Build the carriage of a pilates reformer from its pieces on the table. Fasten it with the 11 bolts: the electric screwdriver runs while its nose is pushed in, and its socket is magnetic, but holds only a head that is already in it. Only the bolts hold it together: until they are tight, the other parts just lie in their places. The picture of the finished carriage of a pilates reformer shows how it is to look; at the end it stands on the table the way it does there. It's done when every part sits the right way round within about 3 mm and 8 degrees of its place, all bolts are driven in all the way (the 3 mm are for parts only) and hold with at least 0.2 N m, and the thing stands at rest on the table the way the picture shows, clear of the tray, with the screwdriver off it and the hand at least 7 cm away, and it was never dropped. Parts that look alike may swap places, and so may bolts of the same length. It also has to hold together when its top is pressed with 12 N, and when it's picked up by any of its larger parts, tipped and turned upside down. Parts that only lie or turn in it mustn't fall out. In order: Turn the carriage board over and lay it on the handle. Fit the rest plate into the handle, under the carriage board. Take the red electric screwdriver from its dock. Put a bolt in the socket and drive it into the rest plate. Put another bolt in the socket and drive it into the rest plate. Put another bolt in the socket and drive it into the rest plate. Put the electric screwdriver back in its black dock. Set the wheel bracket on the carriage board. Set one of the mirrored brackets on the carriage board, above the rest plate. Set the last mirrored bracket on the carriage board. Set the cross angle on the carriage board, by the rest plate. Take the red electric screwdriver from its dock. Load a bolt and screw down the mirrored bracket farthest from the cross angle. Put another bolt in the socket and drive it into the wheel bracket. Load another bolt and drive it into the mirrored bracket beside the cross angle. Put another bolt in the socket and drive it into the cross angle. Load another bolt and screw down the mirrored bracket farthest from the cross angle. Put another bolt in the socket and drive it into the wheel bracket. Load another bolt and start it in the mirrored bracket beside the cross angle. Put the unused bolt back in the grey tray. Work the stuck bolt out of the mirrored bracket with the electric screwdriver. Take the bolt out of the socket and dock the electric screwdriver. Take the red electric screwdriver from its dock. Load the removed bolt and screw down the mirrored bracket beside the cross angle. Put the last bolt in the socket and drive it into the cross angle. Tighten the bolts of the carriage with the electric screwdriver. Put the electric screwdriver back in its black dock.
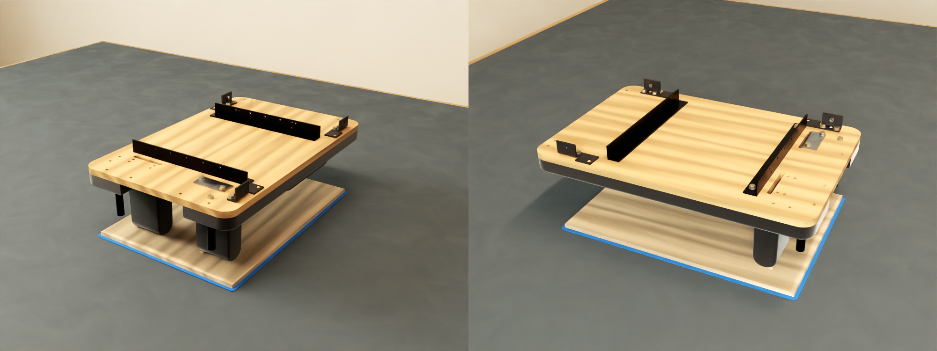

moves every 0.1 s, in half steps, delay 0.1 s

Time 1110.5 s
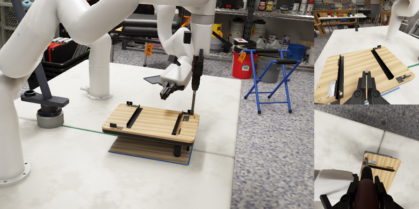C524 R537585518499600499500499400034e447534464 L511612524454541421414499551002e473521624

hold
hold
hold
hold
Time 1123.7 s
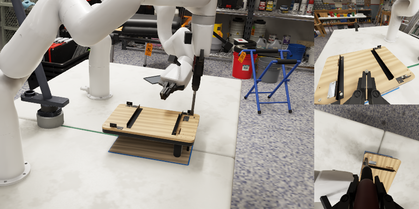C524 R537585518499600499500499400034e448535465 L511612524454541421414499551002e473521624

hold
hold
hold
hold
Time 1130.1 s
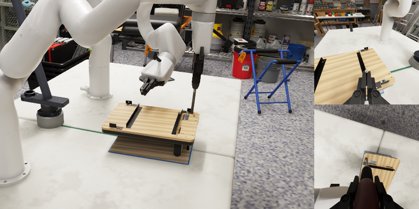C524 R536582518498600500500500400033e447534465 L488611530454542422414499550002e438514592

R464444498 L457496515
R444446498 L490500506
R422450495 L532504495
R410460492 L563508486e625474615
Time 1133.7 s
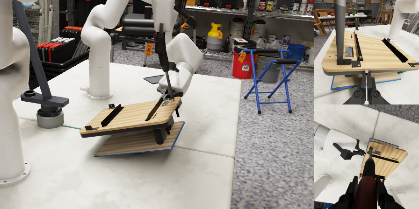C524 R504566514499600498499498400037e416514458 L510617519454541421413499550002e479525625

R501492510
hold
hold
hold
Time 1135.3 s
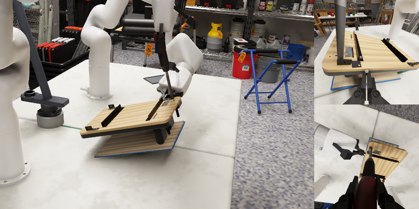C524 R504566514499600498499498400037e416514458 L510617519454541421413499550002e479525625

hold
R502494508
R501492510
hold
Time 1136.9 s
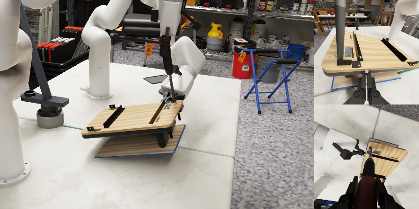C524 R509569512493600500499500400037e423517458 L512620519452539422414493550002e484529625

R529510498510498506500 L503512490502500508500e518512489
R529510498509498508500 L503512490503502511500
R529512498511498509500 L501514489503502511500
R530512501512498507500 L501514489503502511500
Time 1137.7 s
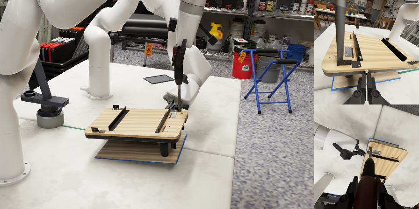C524 R520576508480598504498504400036e440526458 L516626517447536423415480549002e492536624

R524510502510498506500 L499512490503502511500
R523512504510498506500 L498512492502502508500
R523512504509498505500 L497512494502502508500
R521510503509498505500 L497510494
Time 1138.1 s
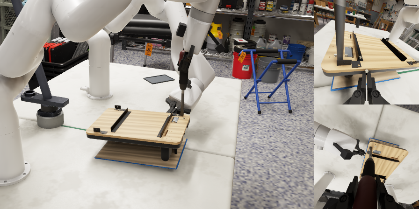C524 R525579507474596506499506400036e447533459 L518629517444534424417473549002e496540623

R519508504507500504500 L498508492501502505500
R516504504508500502500 L497506494501500507500
R513504505510500503500 L495504493501500507500
R513502505 L495504493e504502489
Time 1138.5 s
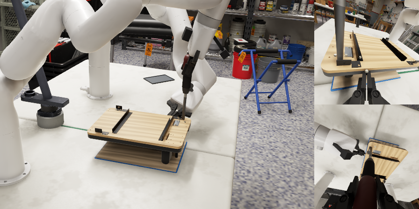C524 R528582506470595507498507400036e452539461 L518632517443532424418469548002e498543623

R510502506509498500500 L495502493501502503500
R510500506 L495502493501502503500
R509500505509500500500
R509500505 L493498492
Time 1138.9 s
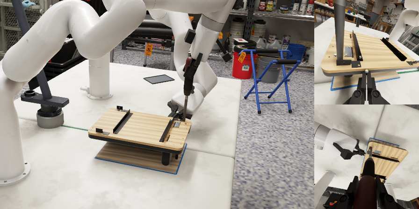C524 R529583506468594507498507400037e455542463 L519633517443532425419468549002e498544622

hold
R505502507
L492498493
hold
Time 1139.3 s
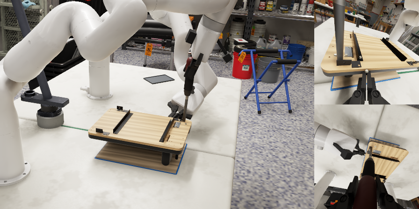C524 R529583506468594507498507400037e455543463 L519633517443532425419468549002e498544622

hold
hold
R505502507
hold
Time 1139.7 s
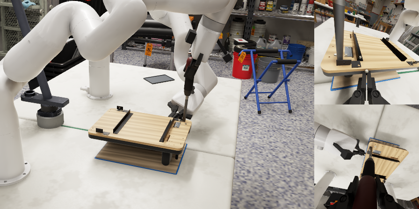C524 R529583506468594508498507400037e455543463 L519633517443532424419468548002e498544622

hold
hold
hold
hold
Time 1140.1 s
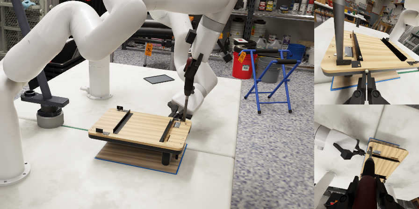C524 R529583506468594508498507400037e455543463 L519633517443532424419468548002e498544622

L492498493
hold
hold
hold
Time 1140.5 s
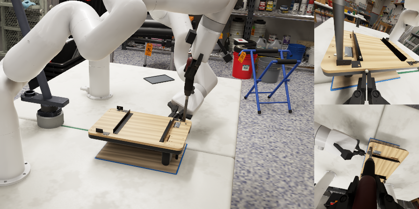C524 R529583506468595507498507400036e455543463 L519633517443532424419468548002e498544622

R503502506
hold
hold
hold
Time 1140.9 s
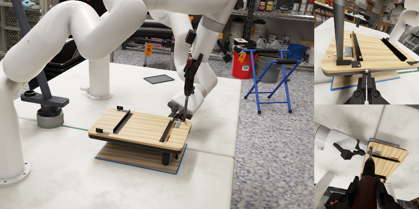C524 R529583506468594508498508400036e455542463 L519633517443532424419468548002e498544622

hold
hold
hold
hold
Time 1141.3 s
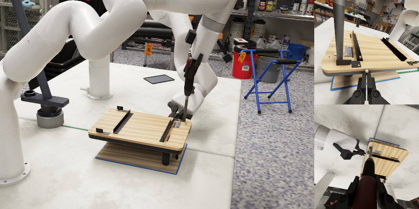C524 R529583506468595508498507400036e455542463 L519633517443532424419468548002e498544622

hold
hold
hold
hold
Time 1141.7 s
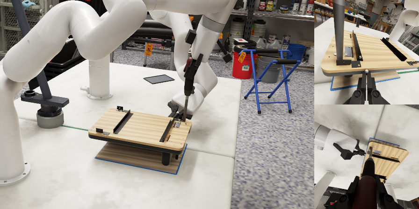C524 R529583506468594508498507400036e455542463 L519633517443532424419468548002e498544622

hold
hold
R505500507 L492498493501502503500
hold
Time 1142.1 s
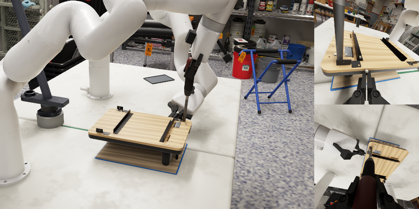C524 R529583506468594508498507400036e455543463 L519633517442532425419468549002e499544622

hold
hold
hold
hold
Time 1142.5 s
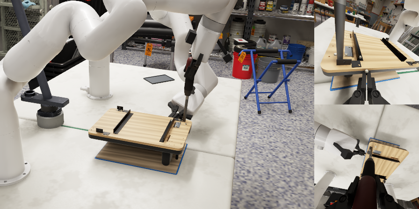C524 R529583506468594508498507400036e455543463 L519633517442531425419467549002e499544621

hold
hold
hold
hold
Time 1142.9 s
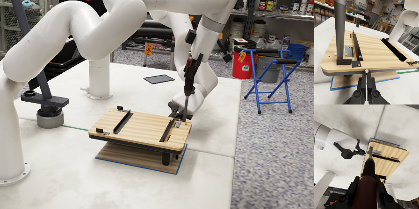C524 R529583506468594508498507400036e455543463 L519633517442531425419467548002e499544621

hold
hold
R503502506
R502500504
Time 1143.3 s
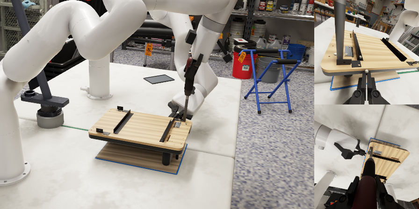C524 R529583506468594508498508400036e455542463 L519633517442531425419467548002e499544621

R503500506
hold
hold
hold
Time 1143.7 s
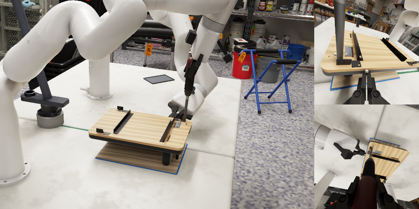C524 R529583506468594508498508400036e455542463 L519633517442531425419467548002e499544621

hold
hold
hold
hold
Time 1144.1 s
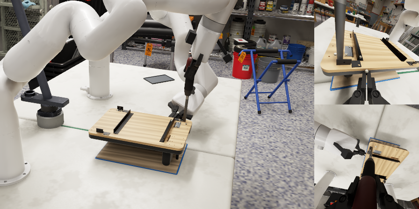C524 R529583506468594508498507400036e455543463 L519633517442532425419467548002e499544621

hold
hold
hold
hold
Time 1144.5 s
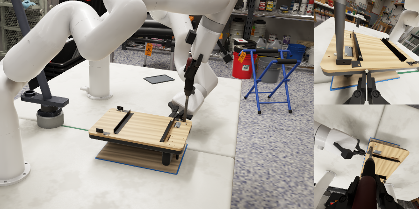C524 R529583506468594508498508400036e455543463 L519633517442531425419467548002e499544621

hold
R503500506
R503498506
hold
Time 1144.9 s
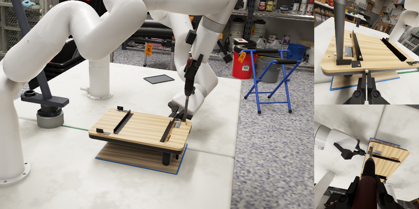C524 R529583506468594508498508400036e455543463 L519633517442532425419467548002e499544621

hold
hold
hold
hold
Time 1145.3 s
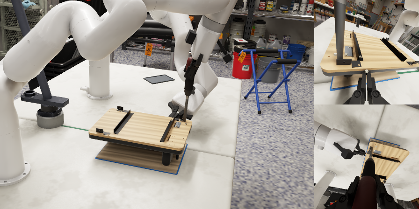C524 R529583506468594508498508400036e455543463 L519633517442532425419467548002e499544621

hold
R502500504507500495500 L492498498
R502500504506500494500 L494498503
R504500505503498490500 L495498509
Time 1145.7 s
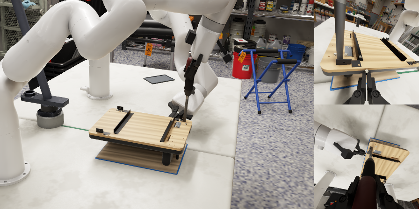C524 R529583507470595508498508400036e454541462 L519633517442531425419467549002e499544622

R505498503502500488500 L498498512
R503498499501500487500 L503496515499500497500
R502498497499500486500 L503494515500500496500
R502498497500500484500 L500486509499500493500
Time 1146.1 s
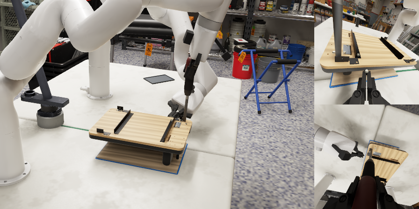C524 R529584507475597507499507400036e449535459 L519632520443532425419468549002e497543623

R503498495502500485500 L497482505498500492500
R502498497500500484500 L497480505499500490500
R502498497500500484500 L495478504499500490500e479474500
R502498497499500486500 L497474501497500489500
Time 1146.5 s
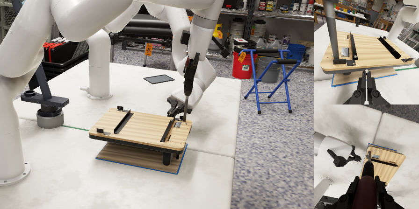C524 R529583506484599505500505400035e444530457 L518628521445535424417475549002e494538624

R502498497501500487500 L496478502497500489500
R500498496499500486500 L496478502497502489500
R500496496499500486500 L497476501496502491500
R501496494499500486500 L496478502496500491500e478478499
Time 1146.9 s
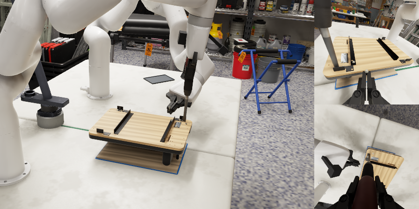C524 R529583506491600503500503400035e439526457 L518623521447538424415482550002e489534625

R501498494499500486500 L495478504496500491500
R501498494499500486500 L496476502497500489500
R499498493500502488500 L496480502496500491500
R499500493500502488500 L497478501494500490500
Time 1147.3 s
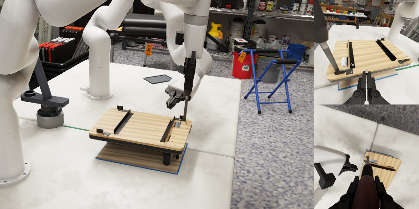C524 R528583505498600501500501400035e435523456 L517618522450540423414490550002e484529625

L496478502496500491500
L498478503496500491500
L497482501496500491500
L499488502497500494500
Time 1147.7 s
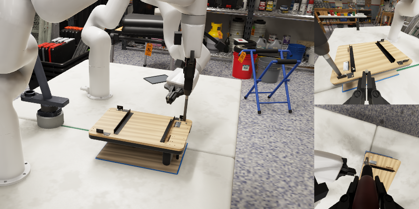C524 R528583504500600501500501400034e433522456 L516614522454541421414498550002e480526625

L498492499
hold
R501504498503500499500
R501502498
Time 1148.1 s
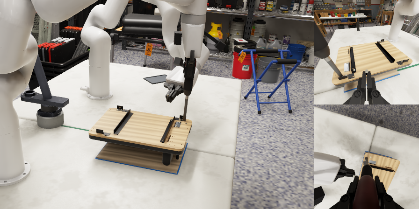C524 R529583504500600500500500400034e434522456 L516613522454541421414499550002e479525625

hold
R500502500
R500502500503500499500
hold
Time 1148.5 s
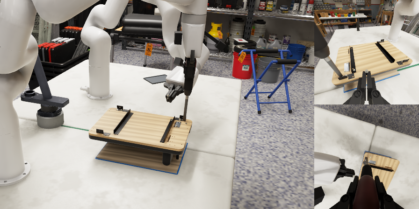C524 R529583504500600499500499400034e434522456 L516613522454541421414499550002e479525625

hold
hold
hold
hold
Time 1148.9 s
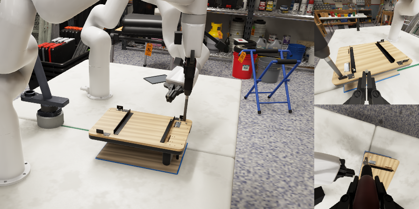C524 R529583504500600499500499400034e434522456 L516613522454541421414499550002e479525625

hold
hold
hold
hold
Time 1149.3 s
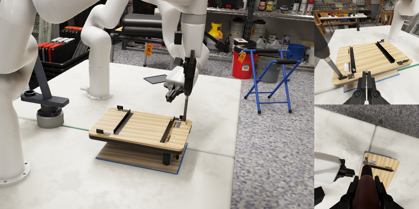C524 R529583504500600499500499400034e434522456 L516613522454541421414499550002e479525625

hold
hold
hold
hold
